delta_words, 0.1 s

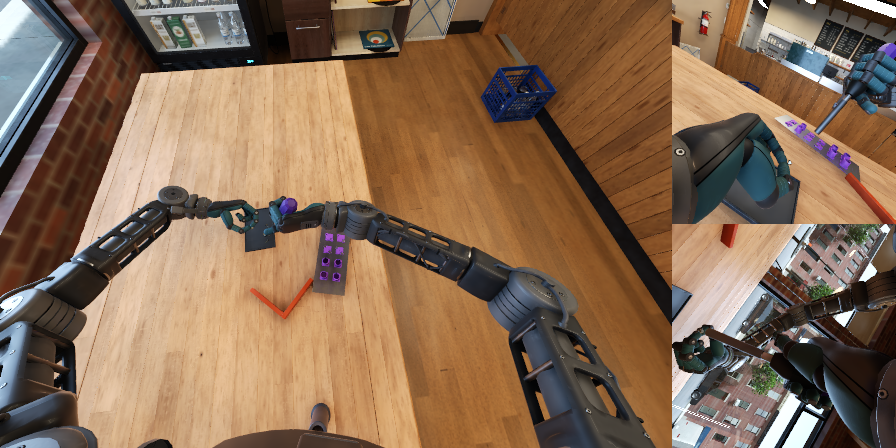R -161 473 280, -75 -8 66, -64 -13 -75, 0, tips 66 95 79, 21 30 72, 5 27 64, -12 29 63. L -250 643 276, 63 51 -58, -69 4 -72, 0, tips 18 -39 106, 19 -51 108, 6 -45 63, -10 -43 56. Base. Head 7 66. Camera 705, 0 91 41, 100 0 0

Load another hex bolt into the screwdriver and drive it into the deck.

R left 40 down 4 tipaway 2 tipleft 3t498501501i500500495m500503496r500503496 L right 2 up 3 near 2 tipnear 7 ccw 9 tipright 5t501496498i501505497r500500500 B500500500
